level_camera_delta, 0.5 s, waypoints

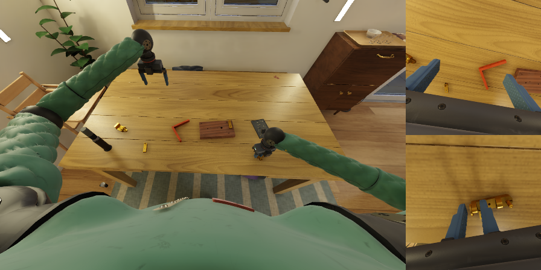R 328 741 331, -1 100 0, 98 1 22, 23. L -263 485 662, 0 100 0, 100 0 -4, 110. Camera 763, 0 84 54, 100 0 0

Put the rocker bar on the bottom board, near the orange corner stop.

R500488502500501500477 L500500500
